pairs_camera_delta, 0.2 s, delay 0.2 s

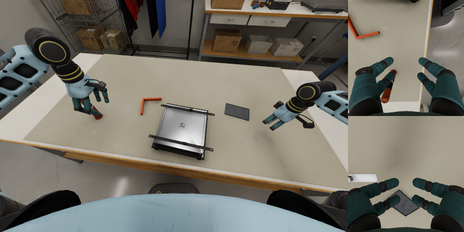R 477 45 574, -1 58 82, -88 38 -28, 22, tips 19 -19 109, 19 19 109, -19 19 109, -19 -19 109. L -303 -41 461, -1 57 82, -18 81 -56, 50, tips 19 33 131, 19 -33 131, -19 -33 131, -19 33 131. Base. Head 0 55. Camera 606, 0 -57 -82

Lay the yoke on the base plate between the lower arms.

R: position x=+76 y=-4 z=+21 rotation rx=+0.4 ry=+13.0 rz=+18.0 grip=+1 thumb thumb_x=+0 thumb_y=+0 thumb_z=+0 index index_x=+0 index_y=+0 index_z=+0 middle middle_x=+0 middle_y=+1 middle_z=+0 ring ring_x=+0 ring_y=+0 ring_z=+0 | L: position x=+0 y=+0 z=+0 rotation rx=-0.1 ry=+0.0 rz=+0.0 grip=+1 thumb thumb_x=+0 thumb_y=+0 thumb_z=+0 index index_x=+0 index_y=+0 index_z=+0 middle middle_x=+0 middle_y=+0 middle_z=+0 ring ring_x=+0 ring_y=+0 ring_z=+0 | base forward=+0 left=+0 turn_left=+0.0
